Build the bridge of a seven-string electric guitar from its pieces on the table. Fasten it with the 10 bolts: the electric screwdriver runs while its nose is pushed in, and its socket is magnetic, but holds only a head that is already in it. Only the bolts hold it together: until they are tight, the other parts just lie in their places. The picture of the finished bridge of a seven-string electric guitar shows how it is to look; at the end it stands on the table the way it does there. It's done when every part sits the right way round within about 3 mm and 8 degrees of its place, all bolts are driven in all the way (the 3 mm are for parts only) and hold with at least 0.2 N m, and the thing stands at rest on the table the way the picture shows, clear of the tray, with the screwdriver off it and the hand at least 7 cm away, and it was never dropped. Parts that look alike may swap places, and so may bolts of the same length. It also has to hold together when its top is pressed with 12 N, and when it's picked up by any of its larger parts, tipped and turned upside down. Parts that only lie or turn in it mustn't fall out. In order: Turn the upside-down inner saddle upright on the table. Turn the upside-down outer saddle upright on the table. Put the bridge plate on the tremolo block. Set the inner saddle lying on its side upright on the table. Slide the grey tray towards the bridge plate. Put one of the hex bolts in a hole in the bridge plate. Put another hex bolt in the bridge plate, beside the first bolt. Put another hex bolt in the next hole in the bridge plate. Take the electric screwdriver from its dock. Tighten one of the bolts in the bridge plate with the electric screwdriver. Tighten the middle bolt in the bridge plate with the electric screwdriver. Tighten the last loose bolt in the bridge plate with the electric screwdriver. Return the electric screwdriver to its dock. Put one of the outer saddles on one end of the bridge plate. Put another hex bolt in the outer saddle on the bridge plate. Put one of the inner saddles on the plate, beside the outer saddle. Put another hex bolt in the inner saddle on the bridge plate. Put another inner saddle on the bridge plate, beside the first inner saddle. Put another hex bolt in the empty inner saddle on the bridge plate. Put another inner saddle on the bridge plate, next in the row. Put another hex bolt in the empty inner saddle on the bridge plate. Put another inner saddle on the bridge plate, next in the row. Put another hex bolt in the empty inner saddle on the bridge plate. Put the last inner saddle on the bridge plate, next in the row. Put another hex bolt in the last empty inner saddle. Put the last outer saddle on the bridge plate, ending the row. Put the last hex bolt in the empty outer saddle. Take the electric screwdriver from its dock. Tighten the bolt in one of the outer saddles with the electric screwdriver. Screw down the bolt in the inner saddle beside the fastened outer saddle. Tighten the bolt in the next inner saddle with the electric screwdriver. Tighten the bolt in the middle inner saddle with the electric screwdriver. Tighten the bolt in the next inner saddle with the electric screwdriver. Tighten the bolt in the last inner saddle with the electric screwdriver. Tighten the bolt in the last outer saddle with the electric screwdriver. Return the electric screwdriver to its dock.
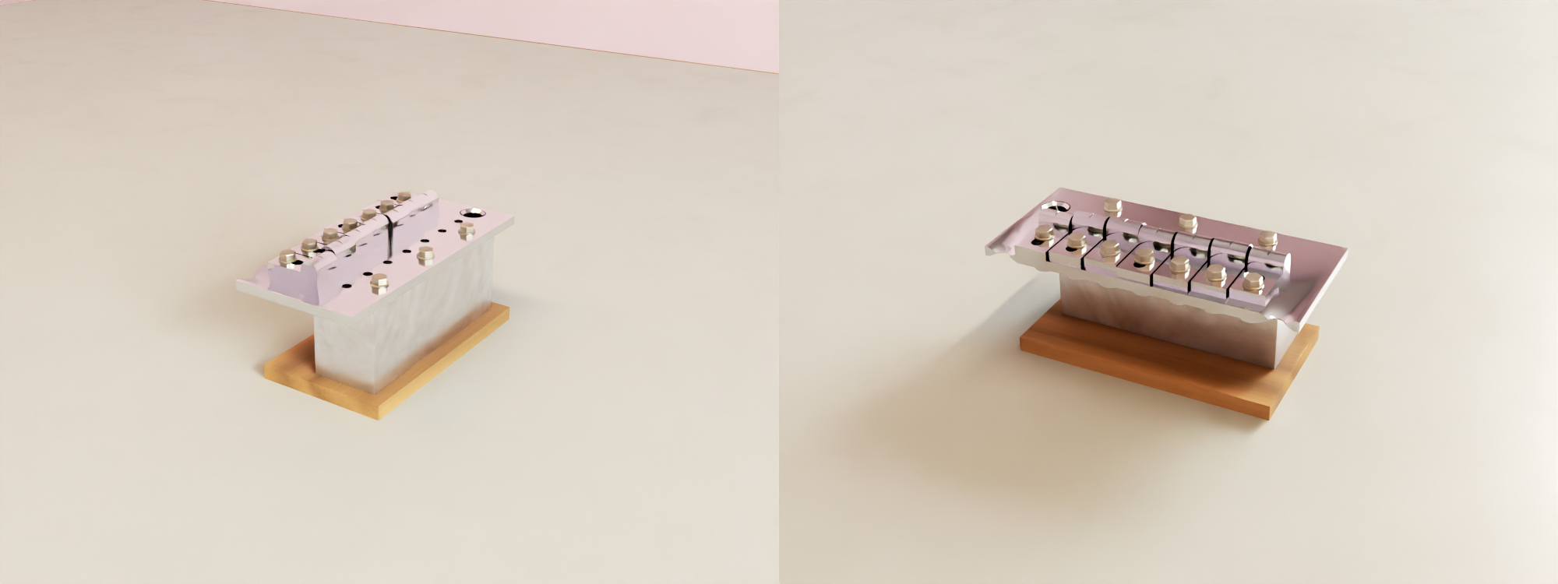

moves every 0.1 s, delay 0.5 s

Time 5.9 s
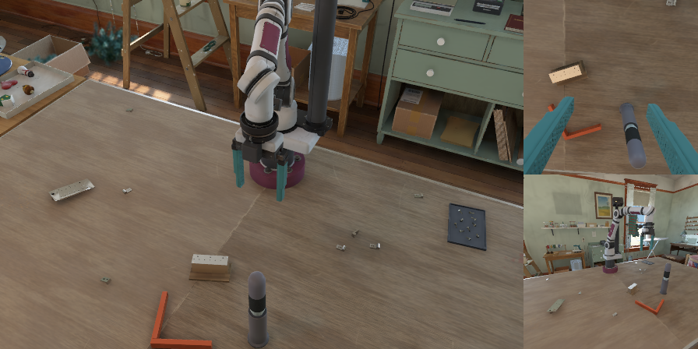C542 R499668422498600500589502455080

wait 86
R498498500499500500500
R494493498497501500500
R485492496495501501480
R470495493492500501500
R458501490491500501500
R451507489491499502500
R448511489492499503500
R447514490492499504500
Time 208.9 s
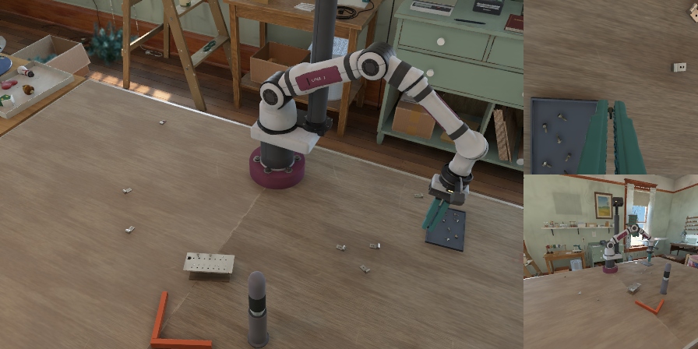C542 R600725442481598492408486537006

R443496486489517517500
R444495487489516517500
R444494489488516517500
R444494491488516517500
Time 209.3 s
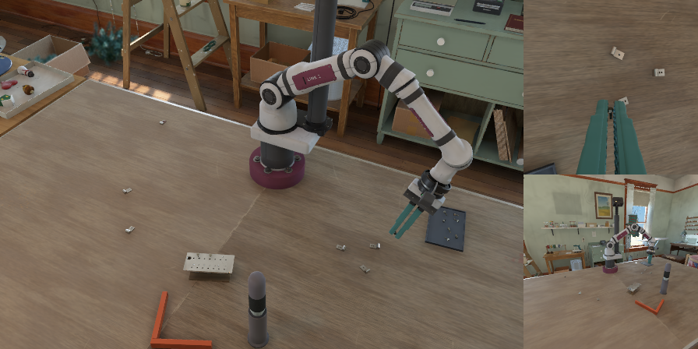C542 R576721435459591488426475562006

R443496494488515518500
R442498496488514518500
R442498497488513518500
R443499498488512518500
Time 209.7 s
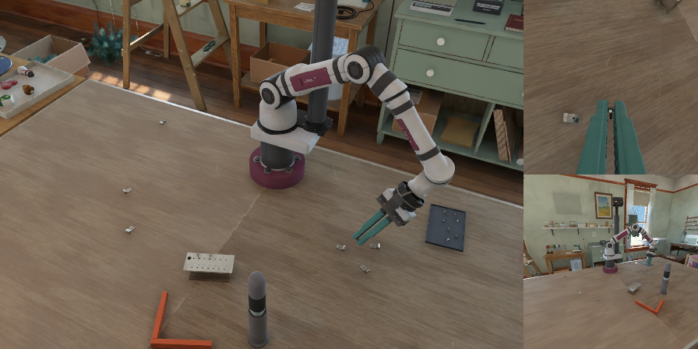C542 R552719430437577489451472582006

R444500498488511519500
R445501499488510518500
R448502502489508517500
R453504503491507515500
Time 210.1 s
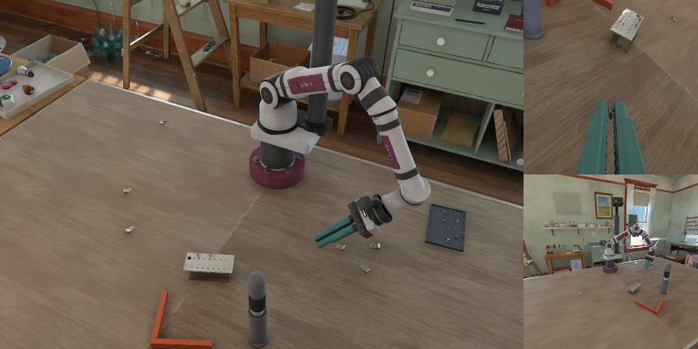C542 R527717428419558493477479595006

R463508504493506512500
R474511505496504508500
R484511504499502504500
R492509502500501501500
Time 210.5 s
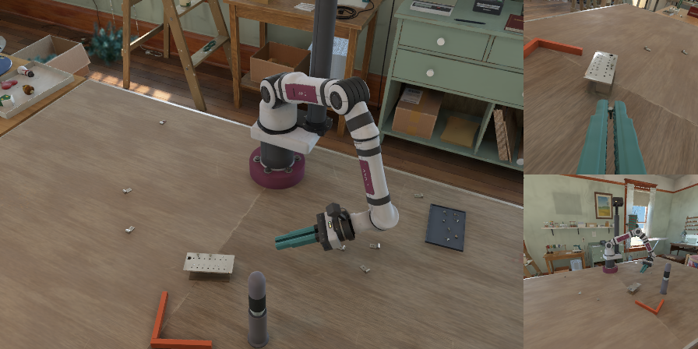C542 R504717428406534500497492600006

hold
hold
hold
hold
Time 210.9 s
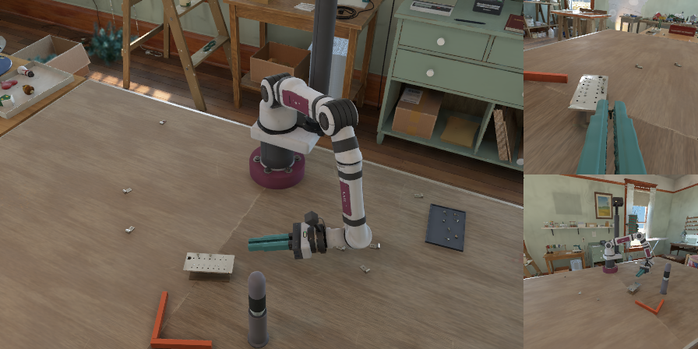C542 R490720430402520505506500600006

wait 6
R499500500
R494500499
R487500497
R479501496499501500500
R475502495
R476503495
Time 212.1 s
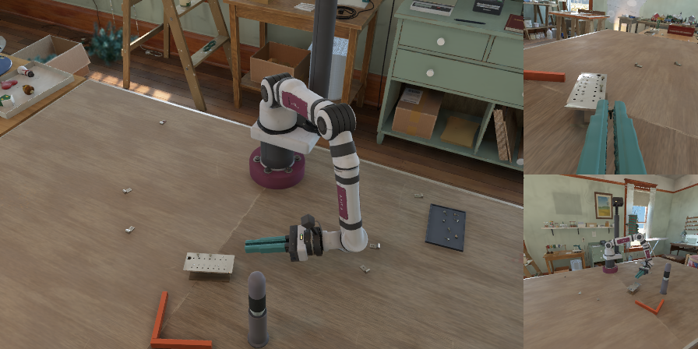C542 R489722431402519506506500600006

R480504496499499500500
R487504498
R493504499
hold
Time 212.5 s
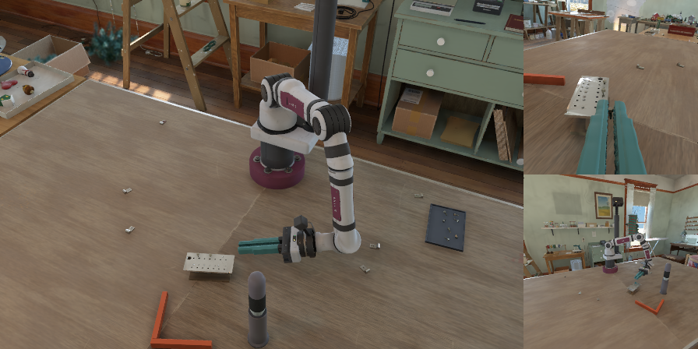C542 R484722430402520507507501600006

R499501500
hold
hold
hold
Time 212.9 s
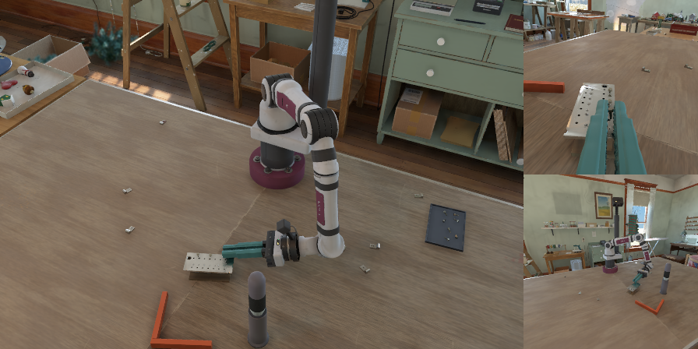C542 R475724428402519506507502600006

R500502500
R500505500
R500504500
R500503500500500500500
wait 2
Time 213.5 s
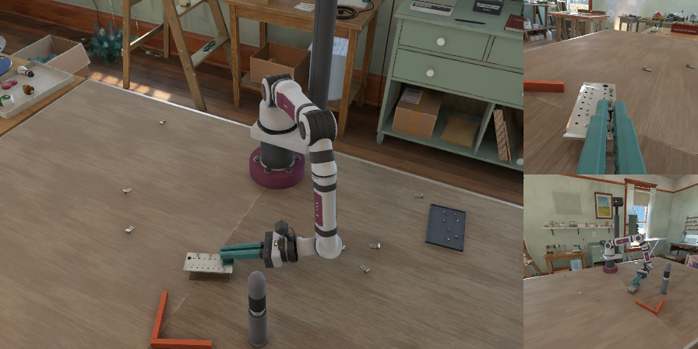C542 R474724428402520506506502600006

hold
R500502500
R500500500
R500499500
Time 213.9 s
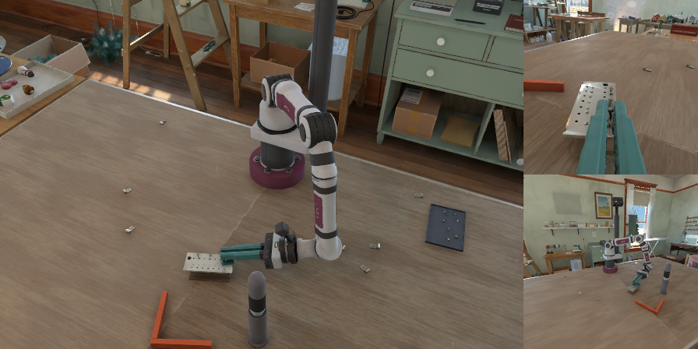C542 R474725428402518506506502600006

R500499499
R500500499
R500502500
R500503500
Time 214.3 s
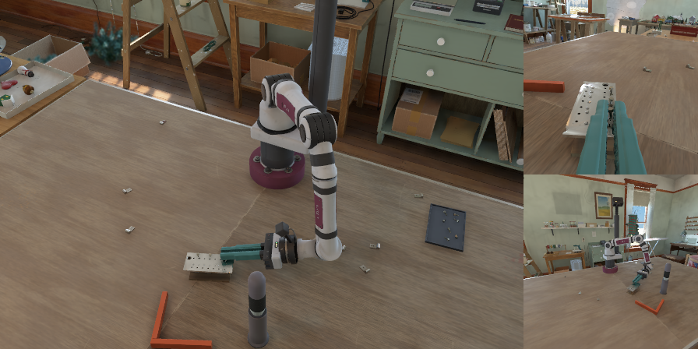C542 R474725428402518506507502600006

hold
hold
hold
hold
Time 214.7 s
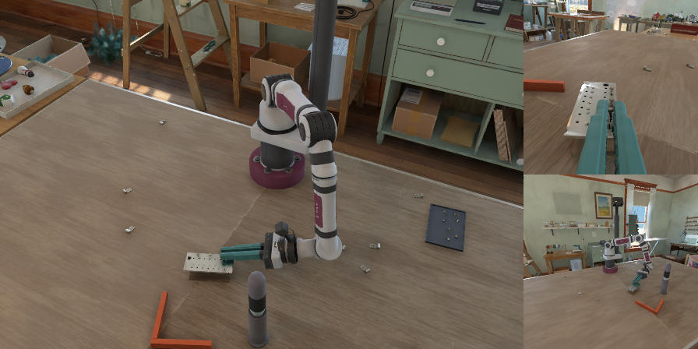C542 R474725428402519506507502600006

hold
hold
hold
hold
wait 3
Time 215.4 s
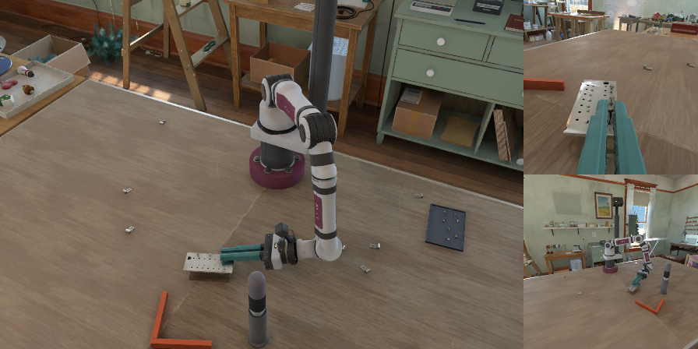C542 R474726428402519506507502600006

hold
hold
hold
hold
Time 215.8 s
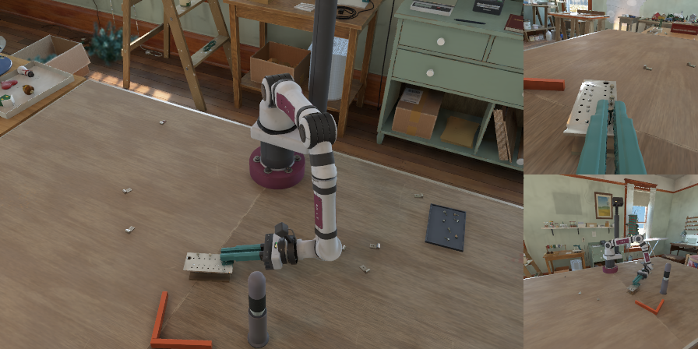C542 R474726428402519506507502600006

hold
hold
hold
hold
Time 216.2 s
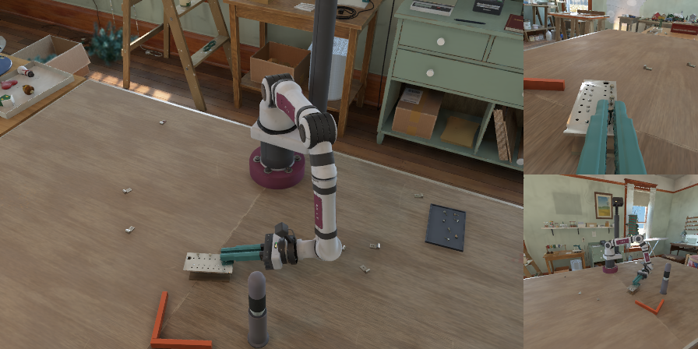C542 R474726428402519506507502600006

hold
hold
hold
hold
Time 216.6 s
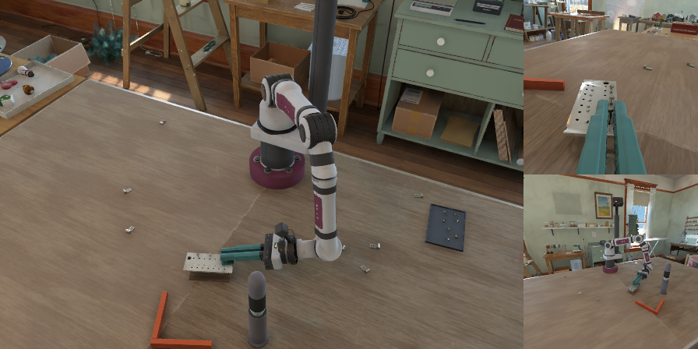C542 R474726428402519506507502600006

hold
hold
hold
hold
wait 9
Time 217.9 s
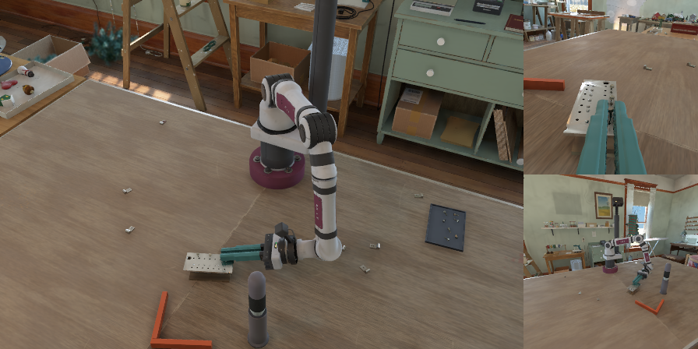C542 R474726428402519506507502600006

hold
hold
hold
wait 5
R500500500500500500515
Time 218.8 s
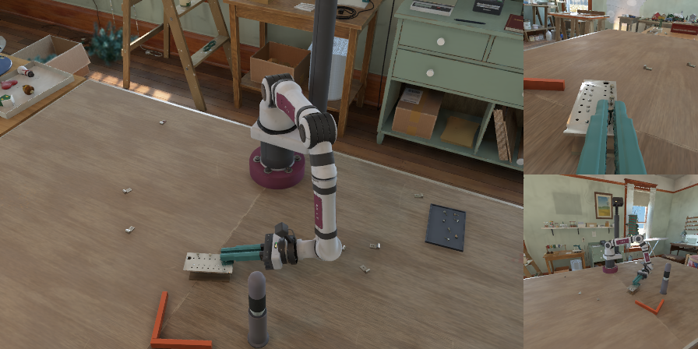C542 R474726428402519506507502600006

R500500500500500500505
hold
hold
hold
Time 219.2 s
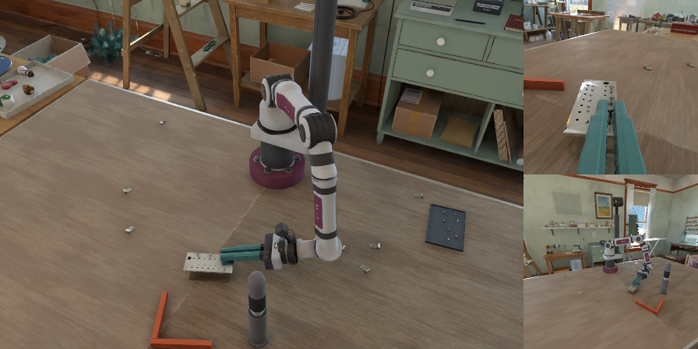C542 R474726428402519506507502600006

hold
R500497500
R501491500
R503481500499500500500
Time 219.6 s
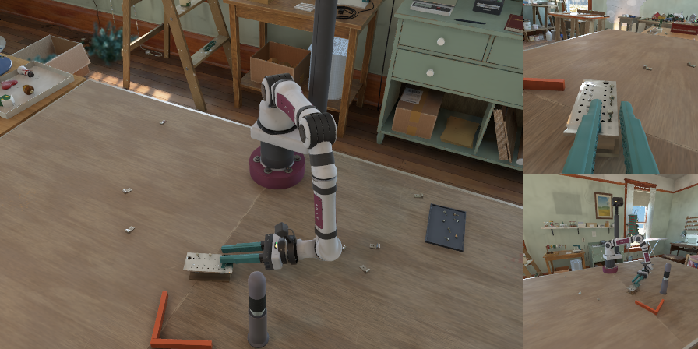C542 R474726428402519506507502600017

R504468501498499499500
R508458501499496498540
R516453502502493497540
R523454498505489496540
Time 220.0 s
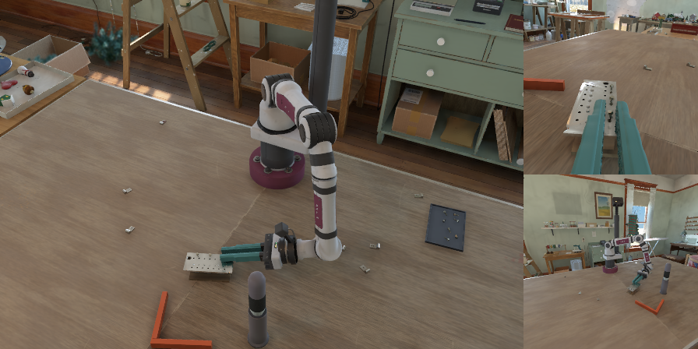C542 R474725428402519506507502600011

R529458488507485494540
R533465478507484493531
R533474467505485492500
R531483458502487492500
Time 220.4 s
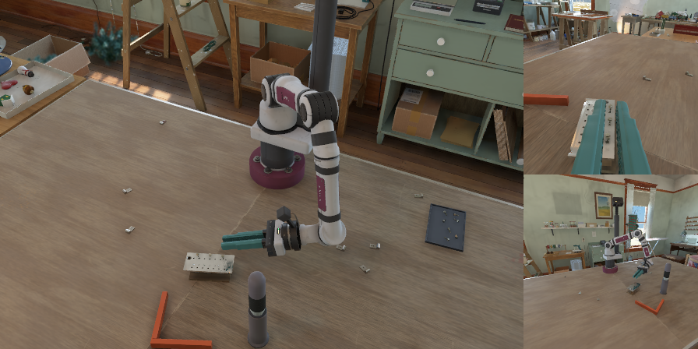C542 R476713428402521503504504600011

R529491452500489493500
R527497448499491495500
R524502447499492496500
R520506452498493496500
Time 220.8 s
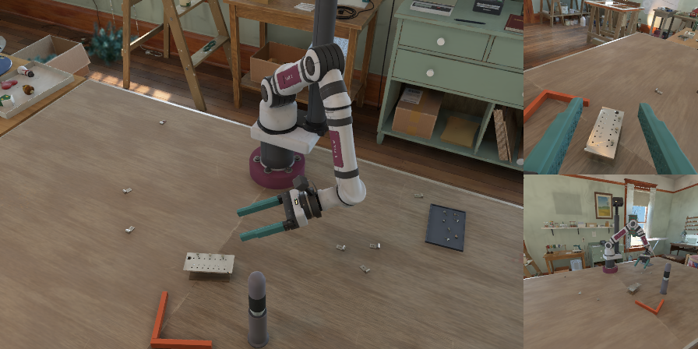C542 R488695423406531485483496598068

R516510462498494497500
R512512474498495498500
R507512485
R502510493
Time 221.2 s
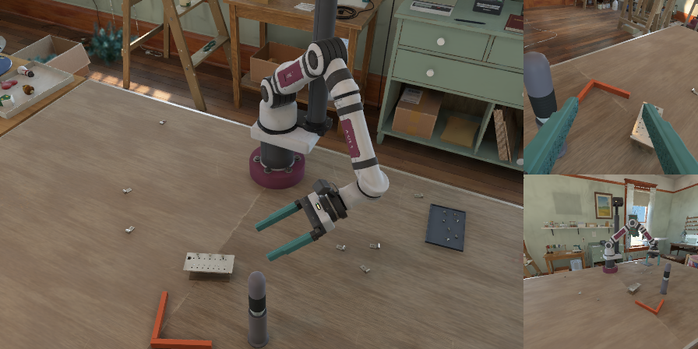C542 R500690403413541472468497595070

R500505497500499500500
hold
hold
hold
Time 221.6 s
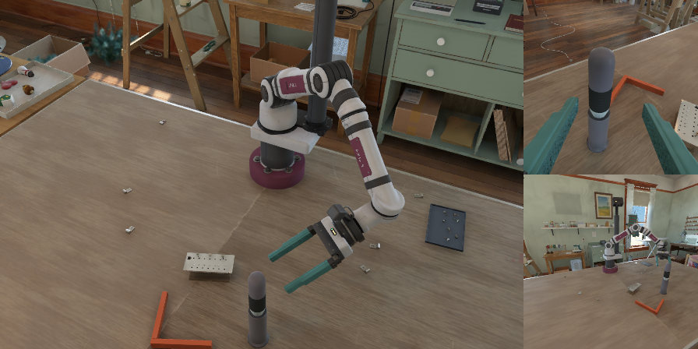C542 R507693387417544465461501592070

hold
hold
hold
hold
hold
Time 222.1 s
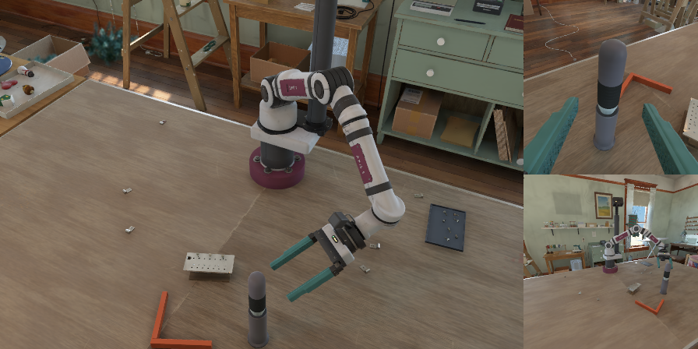C542 R507696386418544464460501592070

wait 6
R497501498
R493503496
R486506493
R480509490
R477512487
R476514487500500500480
R478512490
R482509494
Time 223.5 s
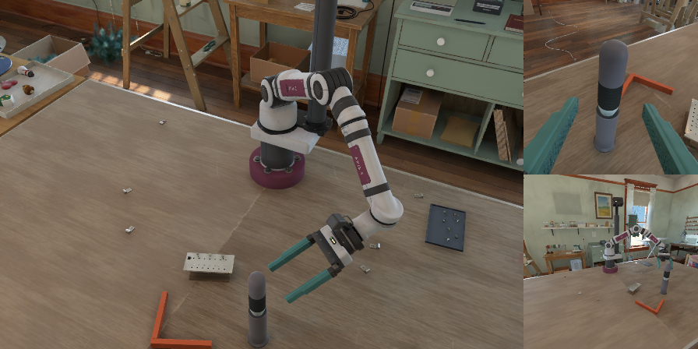C542 R506696385418544463460501592070

R488506496
R493504497
R496502499
hold
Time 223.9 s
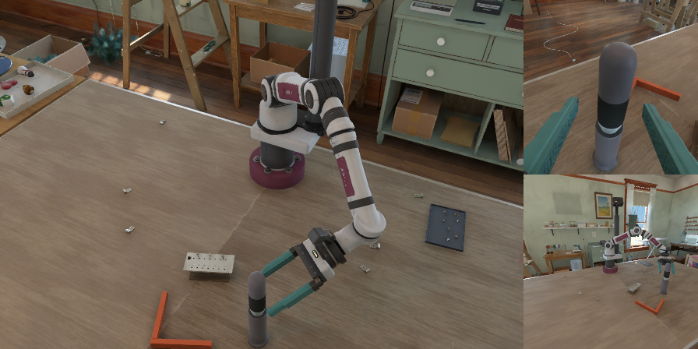C542 R496701380418544464460501592070

R500500500
R501500500500500500460
R500500500500500500460
R500500500500500500460
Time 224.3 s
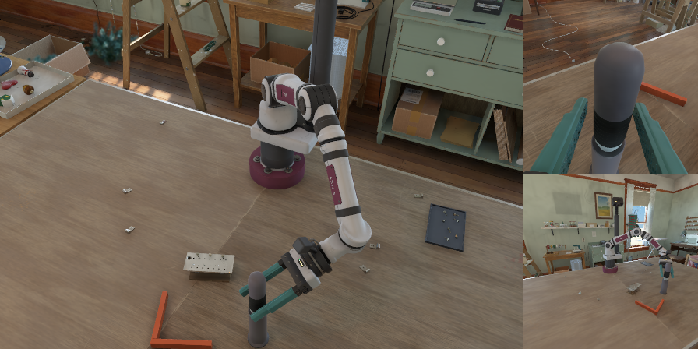C542 R490704378418544464460501592050

R500500499500500500466
hold
hold
hold
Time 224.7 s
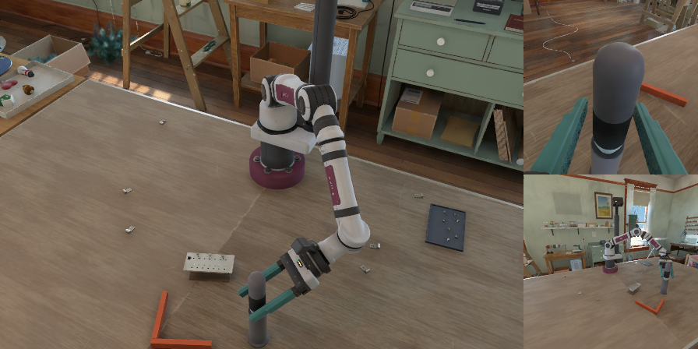C542 R490704378418544464460501592050

hold
hold
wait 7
R500496499
R500489499
